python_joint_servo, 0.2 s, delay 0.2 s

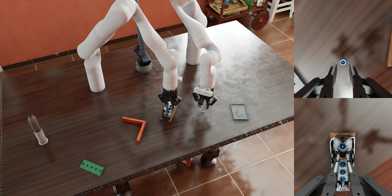R joints 33 43 -14 98 16 40 82, 418 -3 46, 1 0 -100, 67 74 1, 21. L joints 47 45 42 102 -40 48 60, 496 162 58, 0 0 -100, -72 -69 0, 30. Camera 1359 -447 1132, -68 23 -70, 36 93 -4
right.servo_j([0.580, 0.759, -0.249, 1.707, 0.271, 0.704, 1.438])
right.gripper.move(0.021)
left.servo_j([0.826, 0.790, 0.731, 1.784, -0.690, 0.844, 1.048])
left.gripper.move(0.030)

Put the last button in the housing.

right.servo_j([0.578, 0.755, -0.252, 1.704, 0.269, 0.715, 1.440])
left.servo_j([0.822, 0.798, 0.724, 1.783, -0.695, 0.837, 1.051])
